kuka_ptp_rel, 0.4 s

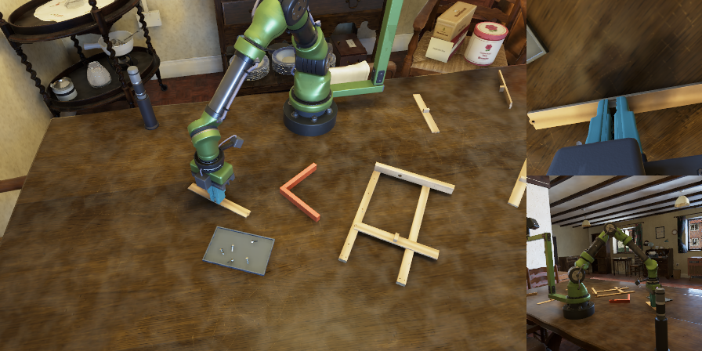R joints 30 36 -21 105 6 48 -35, 284 -308 779, 0 0 -100, -64 -77 0, 7. Camera 884 -242 1508, -66 6 -74, 14 99 -4

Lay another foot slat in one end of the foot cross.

PTP_REL {A1 -0.24, A2 -0.79, A3 -0.10, A4 0.17, A5 -0.65, A6 0.66, A7 -0.23}
GRIP(0.0)
